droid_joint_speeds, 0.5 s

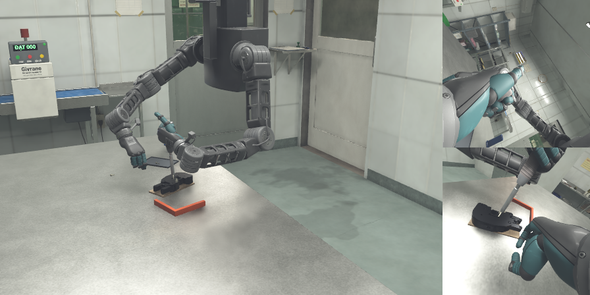R joints 62 -2 -79 50 95 -59 -51, 516 152 64, -12 0 -99, -6 100 0, 4, tips 18 33 106, 18 61 108, 6 43 74, -10 40 66. L joints 4 18 12 87 129 -97 19, 414 241 271, -56 -73 39, -81 58 -7, 0, tips 67 -94 79, 21 -34 70, 5 -30 60, -11 -29 56. Torso joints 360. Base. Camera 1125 1814 700, -48 -82 -30, -86 51 -1

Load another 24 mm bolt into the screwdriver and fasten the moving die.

[0.00, 0.00, 0.00, 0.00, 0.00, 0.00, 0.00, 0.96, 0.000, 0.000, 0.000, 0.000, 0.000, 0.000, 0.000, 0.000, 0.000, 0.000, 0.000, 0.000, -0.13, 0.00, -0.03, 0.28, -0.19, 0.06, -0.14, 1.00, 0.000, 0.000, 0.000, 0.000, 0.000, 0.000, 0.000, 0.000, 0.000, 0.000, 0.000, 0.000, 0.000, 0.000, 0.000, 0.000]
